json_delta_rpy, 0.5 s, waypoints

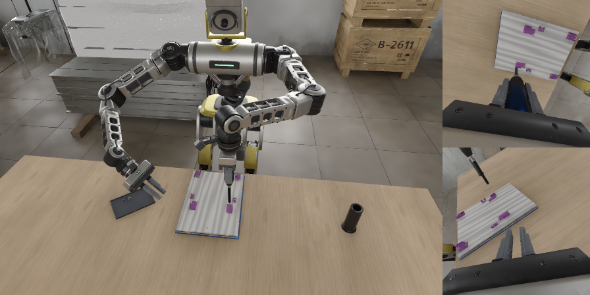R 512 -173 829, 23 79 -57, 93 -34 -11, 16. L 517 78 961, 0 0 -100, -100 -4 0, 31. Base. Camera 1140 176 1590, -76 -15 -63, -17 99 -3

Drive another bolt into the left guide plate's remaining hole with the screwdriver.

{"right": {"position": {"x": -2.8, "y": -123.1, "z": -9.1}, "rotation": {"roll": -43.6, "pitch": 12.8, "yaw": -15.6}}, "left": {"position": {"x": -0.5, "y": 4.2, "z": -33.4}, "rotation": {"roll": 0.2, "pitch": 0.1, "yaw": 0.0}, "grip": 0.00}, "base": {"forward": -0.2, "left": 0.0, "turn_left": 0.0}}
